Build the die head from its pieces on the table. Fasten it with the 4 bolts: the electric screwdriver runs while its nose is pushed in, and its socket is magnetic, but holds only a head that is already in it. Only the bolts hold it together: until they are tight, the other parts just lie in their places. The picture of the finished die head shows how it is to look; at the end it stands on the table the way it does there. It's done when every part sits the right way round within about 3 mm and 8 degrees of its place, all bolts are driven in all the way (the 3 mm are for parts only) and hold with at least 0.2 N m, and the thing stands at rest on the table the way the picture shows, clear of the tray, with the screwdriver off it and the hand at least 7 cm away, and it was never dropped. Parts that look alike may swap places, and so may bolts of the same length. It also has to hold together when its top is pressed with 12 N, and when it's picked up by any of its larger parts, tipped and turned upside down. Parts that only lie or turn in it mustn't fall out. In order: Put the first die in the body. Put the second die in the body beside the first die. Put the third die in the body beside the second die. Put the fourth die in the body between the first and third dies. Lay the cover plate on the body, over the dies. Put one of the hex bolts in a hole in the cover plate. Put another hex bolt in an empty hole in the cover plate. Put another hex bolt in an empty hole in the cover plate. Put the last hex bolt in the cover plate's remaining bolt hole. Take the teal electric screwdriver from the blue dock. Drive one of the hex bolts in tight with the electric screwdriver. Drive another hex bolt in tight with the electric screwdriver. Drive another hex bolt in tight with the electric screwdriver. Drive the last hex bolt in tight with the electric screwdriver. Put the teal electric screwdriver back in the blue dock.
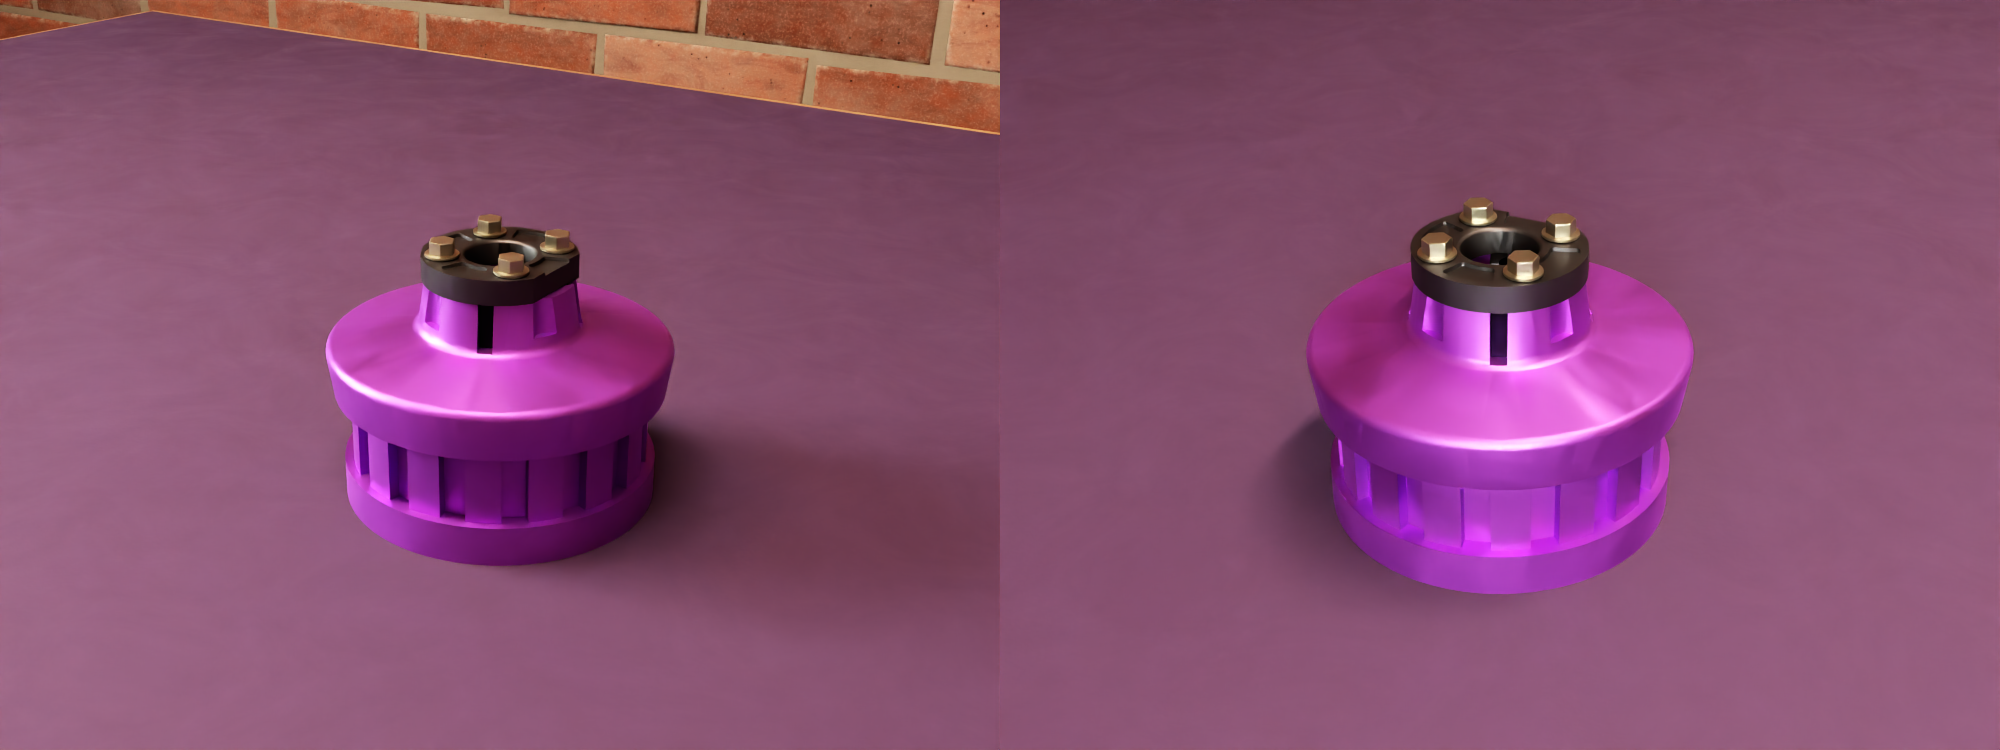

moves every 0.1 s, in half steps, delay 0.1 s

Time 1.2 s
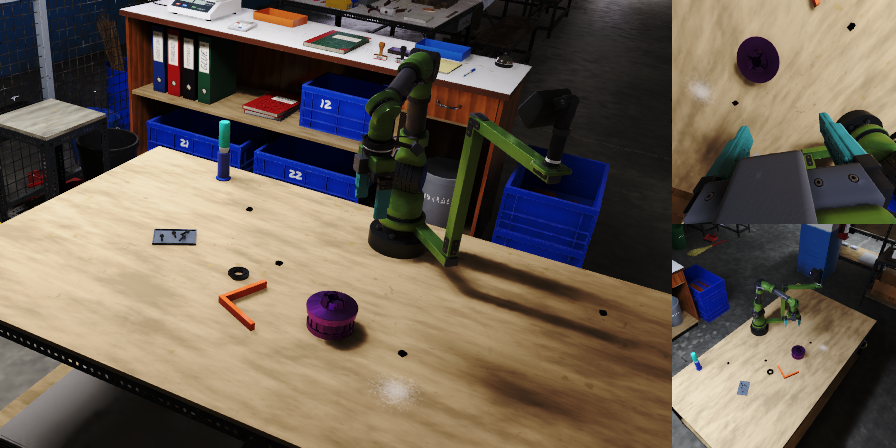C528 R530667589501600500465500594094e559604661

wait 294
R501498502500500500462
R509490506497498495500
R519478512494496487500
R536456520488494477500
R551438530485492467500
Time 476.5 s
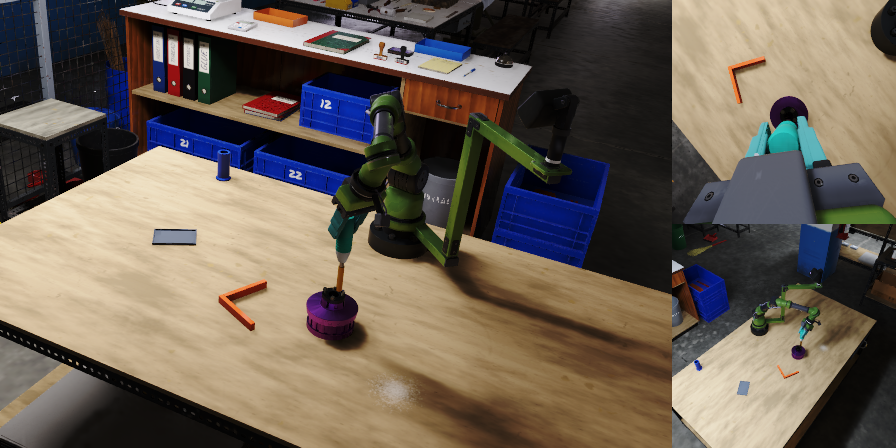C528 R515673569476592532581500559037e537622628

R508502509
R502502503
hold
R500500500
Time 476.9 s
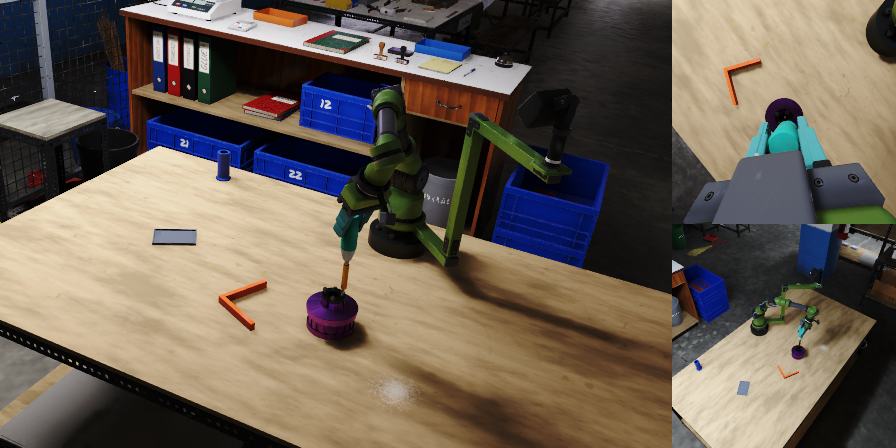C528 R518673571476592532581500559037e538620630

hold
hold
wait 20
R500502500
R498504501
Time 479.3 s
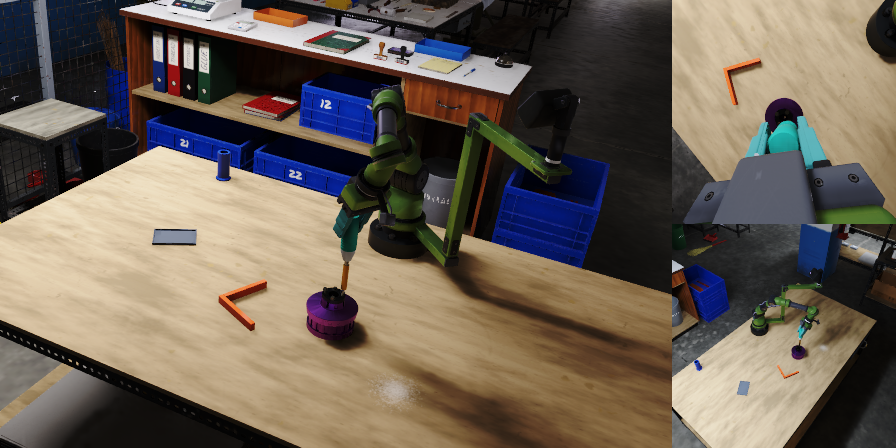C528 R518673571476592532581500559037e538620630

R498506501
R500506500
R502506499
R502506499
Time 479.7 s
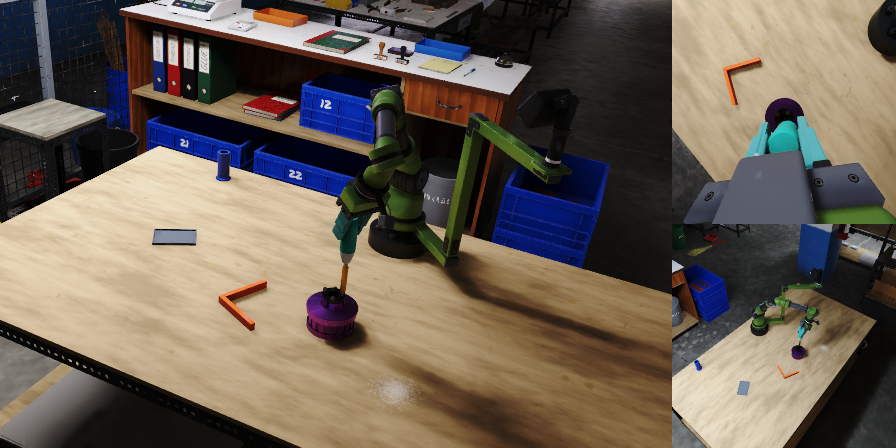C528 R517675571476592532581500559037e537620630

R500508500
R500508500
R500508500
R499508498
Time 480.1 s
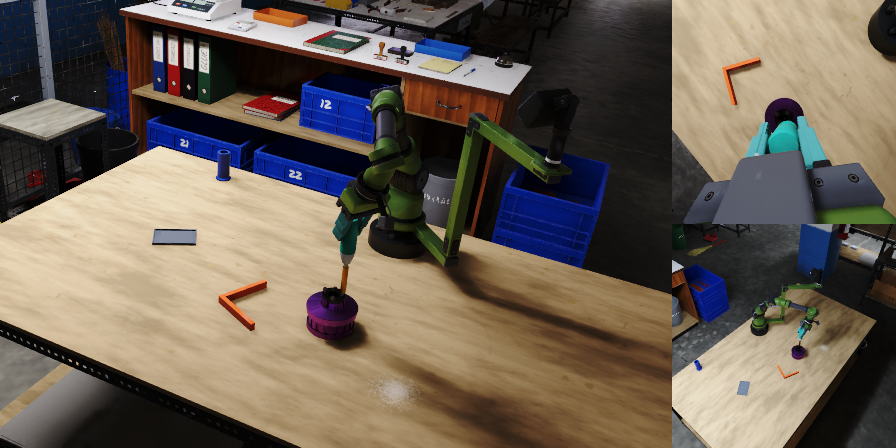C528 R517675571476592532581500559037e537620630

R500506500
hold
hold
R501506502
R499506503
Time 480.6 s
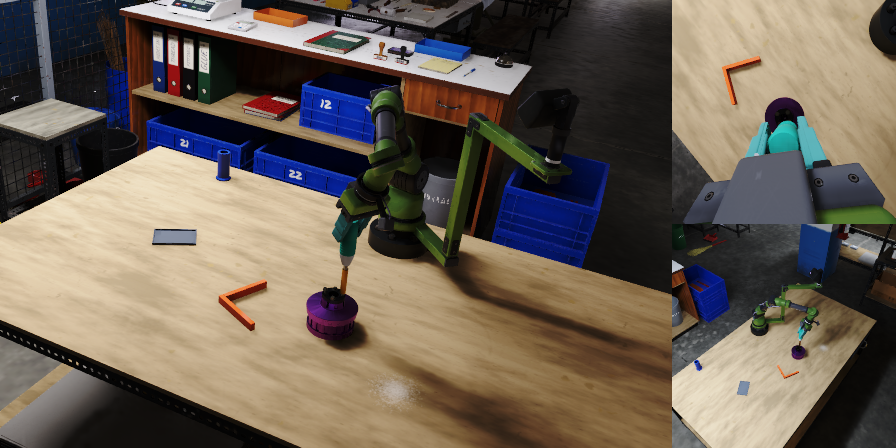C528 R517676570476592532581500559037e537620630

R498506501
hold
hold
hold
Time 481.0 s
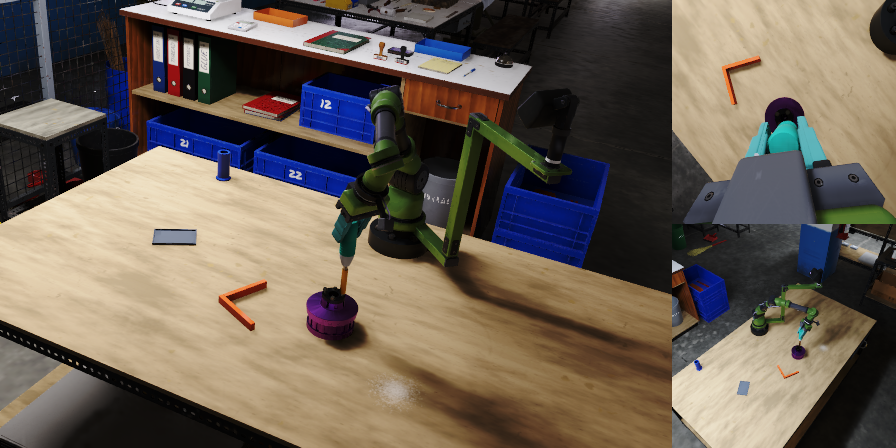C528 R517676570476592532581500559037e537620630

R501506502
R500508500
hold
hold
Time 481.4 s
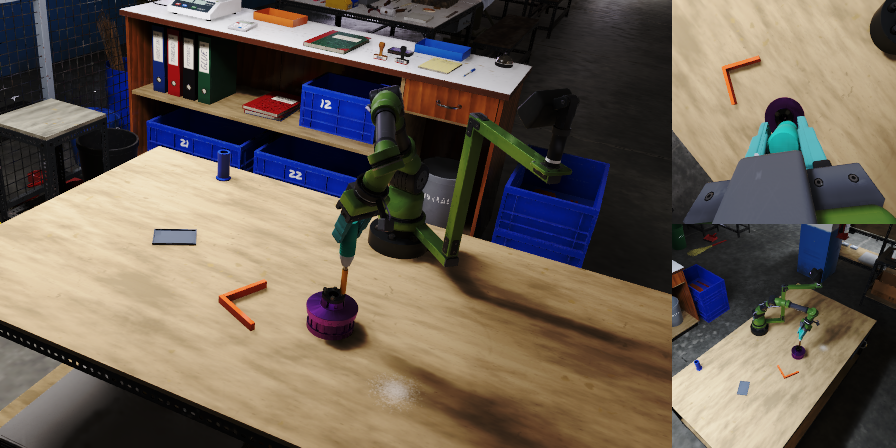C528 R517677570476592532581500559037e537620630

hold
R499506503
hold
hold
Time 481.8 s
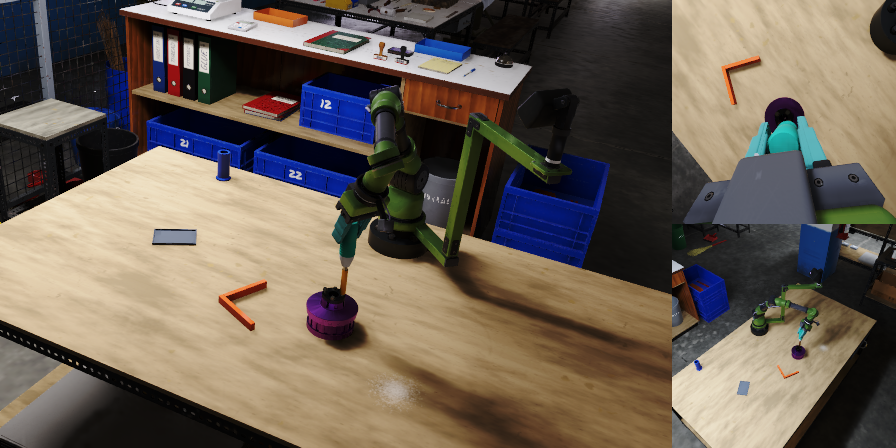C528 R517677570476592532581500559037e537620630

R500506500
hold
R501506502
R501508502
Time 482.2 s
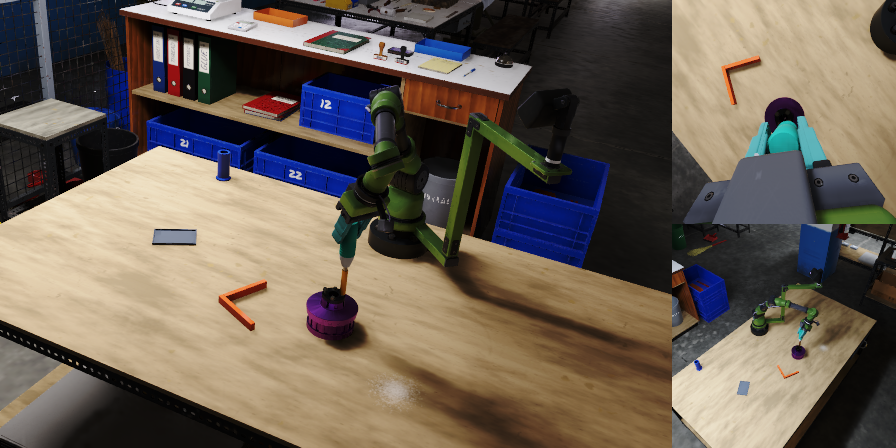C528 R517677570476592532581500559037e537620630

hold
hold
R499506503
hold
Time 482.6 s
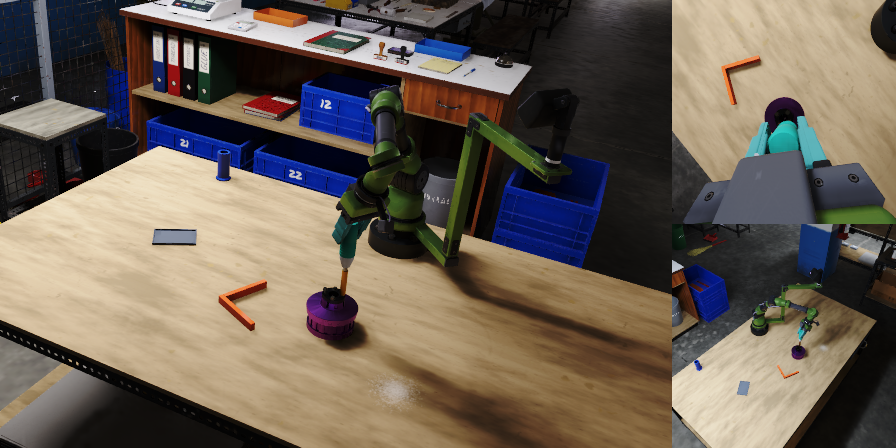C528 R517677570476592532581501559037e537620630

R501506502
R500506500
R500508500
hold
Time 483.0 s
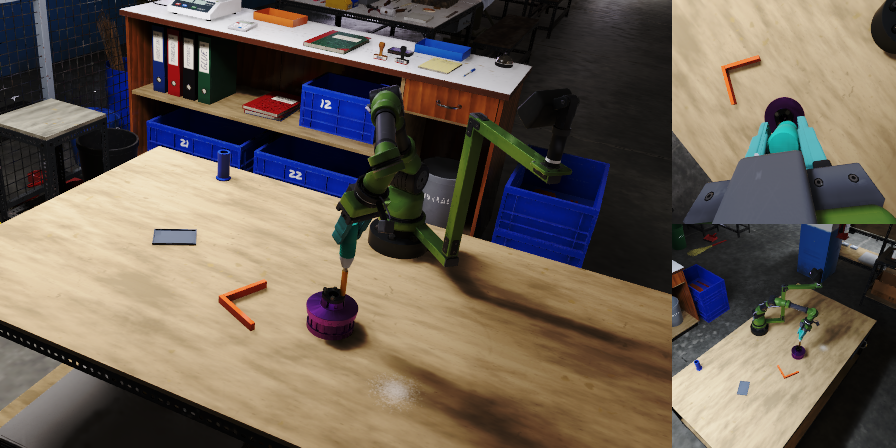C528 R517677570476592532581501559037e537620630

hold
hold
hold
R499506503
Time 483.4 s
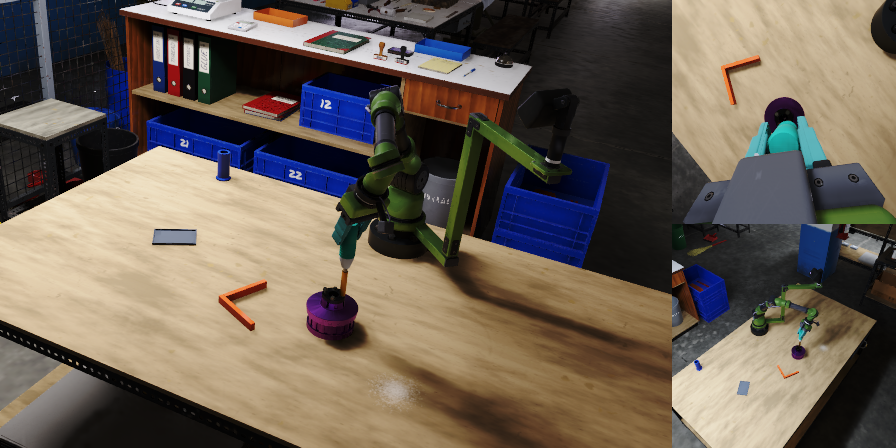C528 R517678570476592532581500559037e537620630

hold
R498506501
R500508500
hold
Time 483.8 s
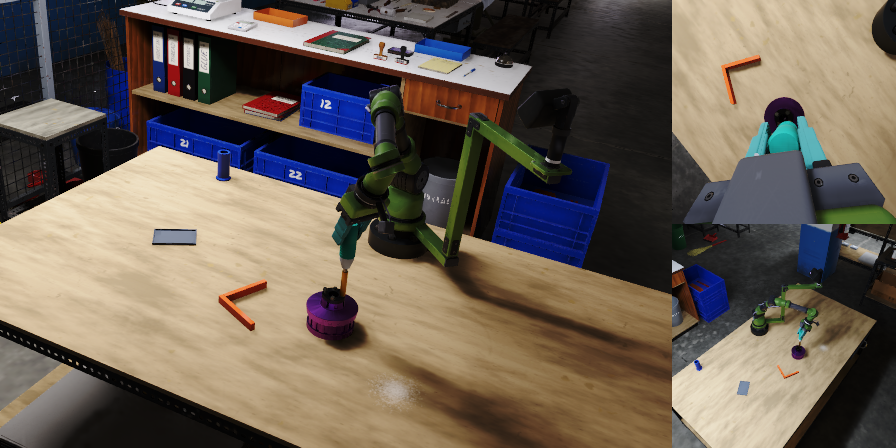C528 R517678571476592532580500560037e537620630

hold
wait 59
R498504501
R498500501
R498494501
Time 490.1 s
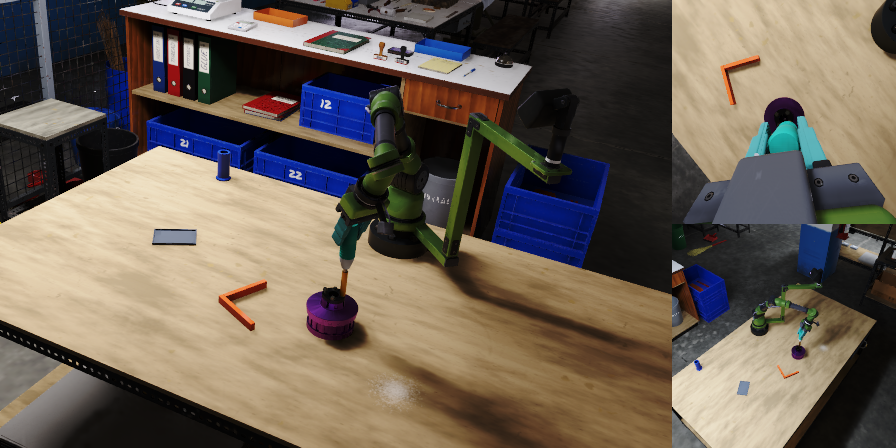C528 R517678570476592532581500559037e537620630

R500484500
R498476501
R492472502
R483478503
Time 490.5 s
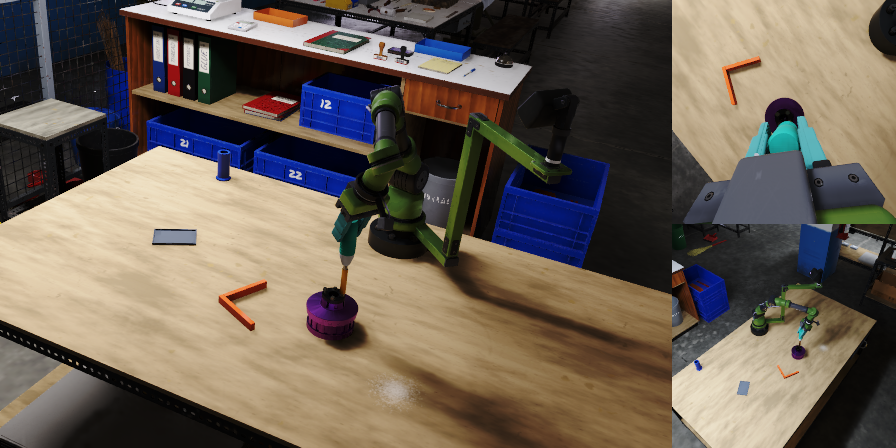C528 R517675571477592532581500559037e537620630

R468488505
R461496505
R467502504
R476502503
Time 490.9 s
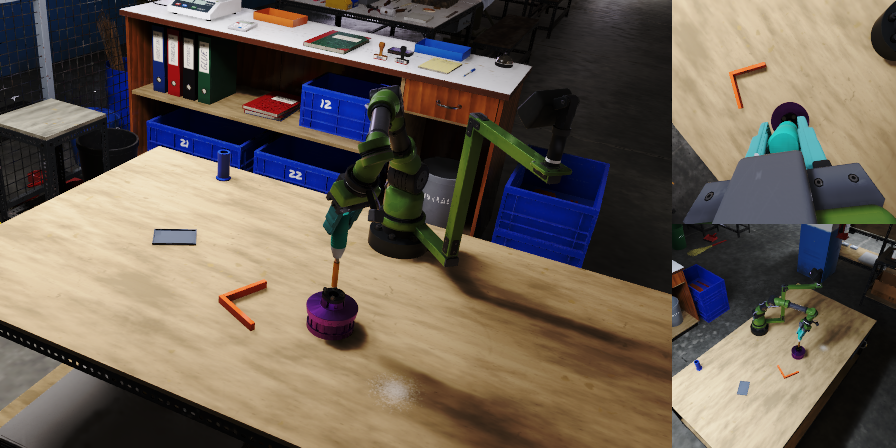C528 R511672571477592532581500559037e536620630

R487502501
R497502499
hold
hold
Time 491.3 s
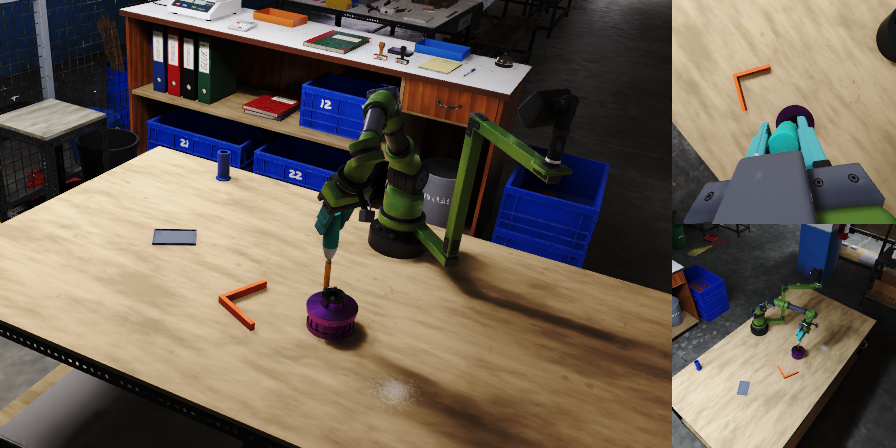C528 R508673572477592532581500559037e535621630

hold
R500498500
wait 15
R498500501
R496504500
R497506499
R500506500
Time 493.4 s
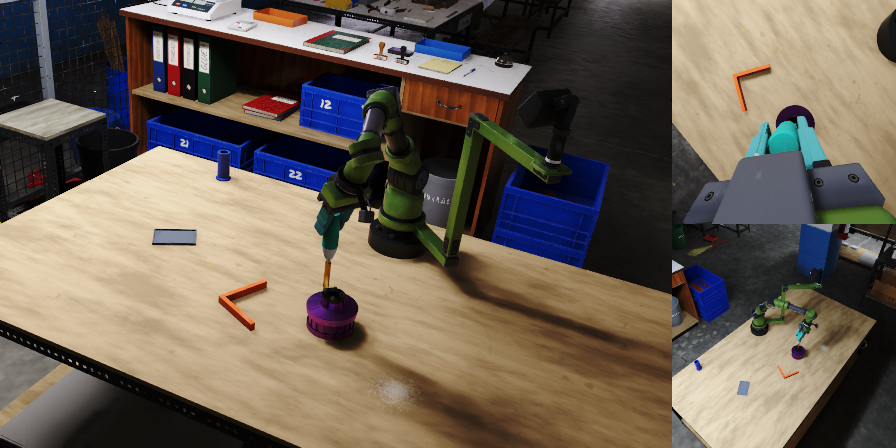C528 R507674572476592532581500559037e535621630

R501506502
R501506502
R500506500
R500506500
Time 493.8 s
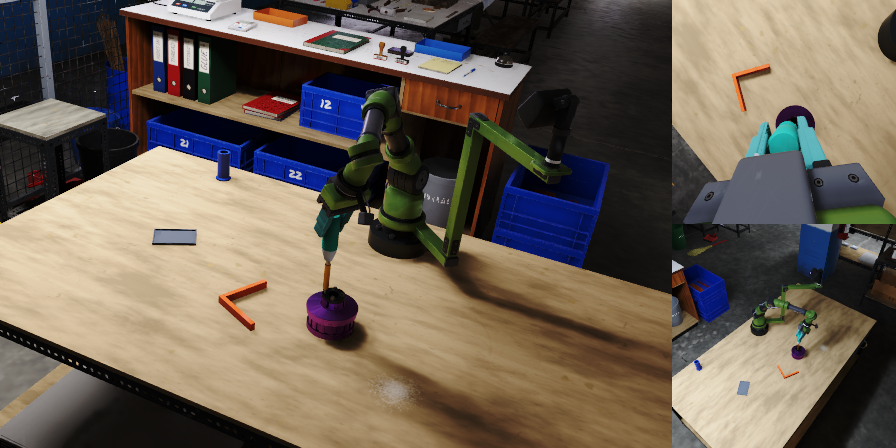C528 R507675572477592532581500559037e535621630

R498504501
R500504500
hold
hold
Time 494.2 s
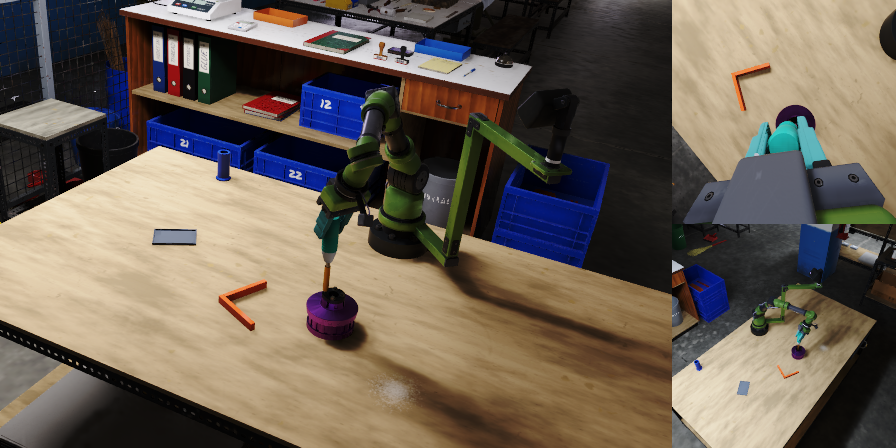C528 R507676572477592532581500559037e534621630

R500506500
hold
R500506500
R500508500
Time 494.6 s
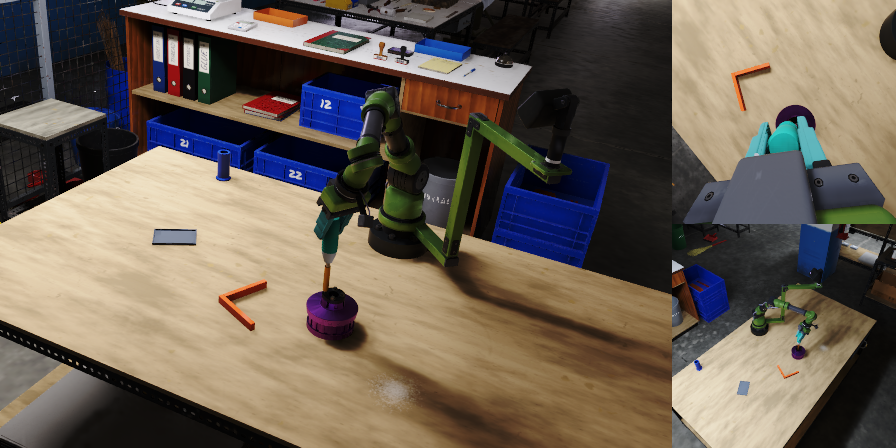C528 R507676572477592532581500559037e534621630

hold
hold
hold
hold
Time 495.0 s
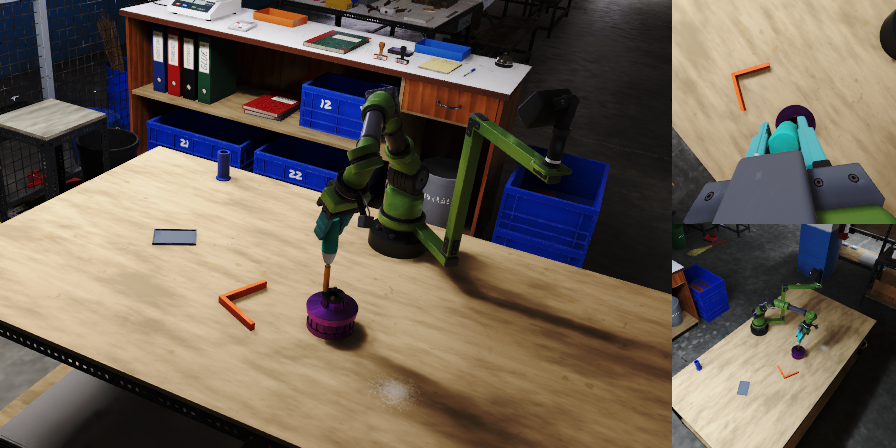C528 R507676572477592532581500559037e534621630

hold
R500508500
hold
hold
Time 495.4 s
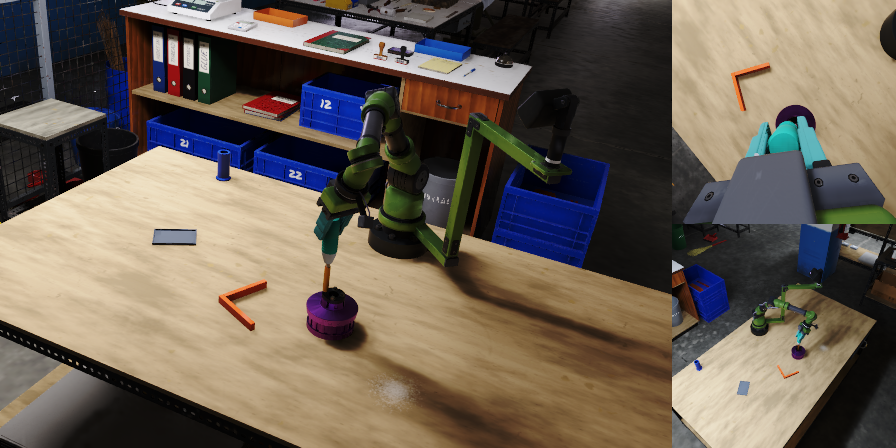C528 R507677572476592532581500559037e534621630

hold
R499508503
hold
R500506500500500500500
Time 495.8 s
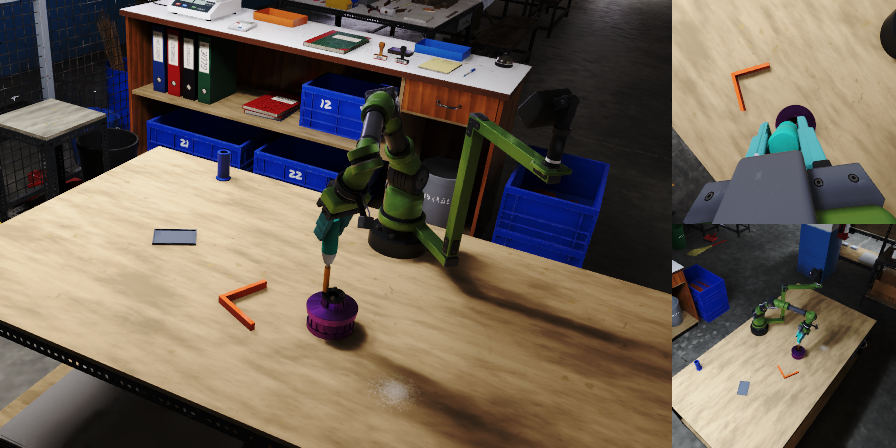C528 R507677572476592532581500559037e534621630

R500506500
hold
hold
R500506500
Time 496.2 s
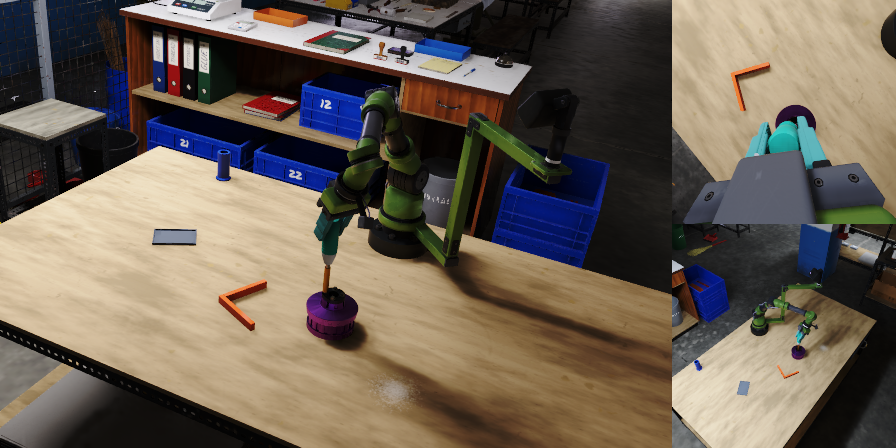C528 R507677572476592532581500559037e534621631

hold
hold
R500506500
R500508500
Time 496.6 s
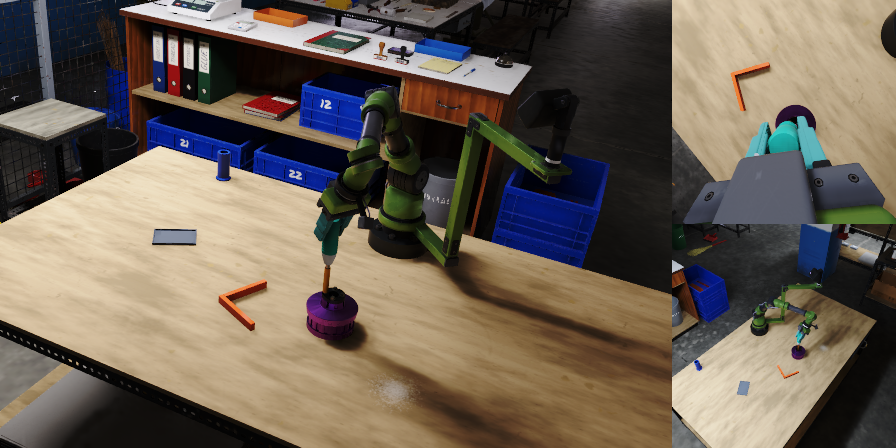C528 R508677572476592532581500559037e534621631

hold
hold
R500508500
hold
